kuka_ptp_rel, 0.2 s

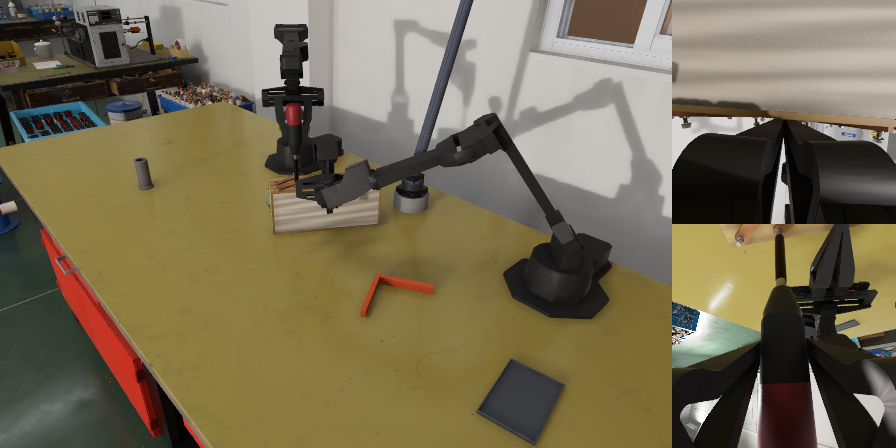R joints 53 -10 104 1 37 -2, 338 -102 277, 45 60 -66, -80 59 0, 36. L joints 49 38 77 78 71 -111, 276 -64 135, -56 -77 -31, 81 -59 -1, 0. Camera 1002 781 664, -58 -64 -50, -74 67 1

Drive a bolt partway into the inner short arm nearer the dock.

R: PTP_REL {A1 0.00, A2 0.00, A3 0.49, A4 -0.04, A5 -0.55, A6 0.00}
R: GRIP(26.2)
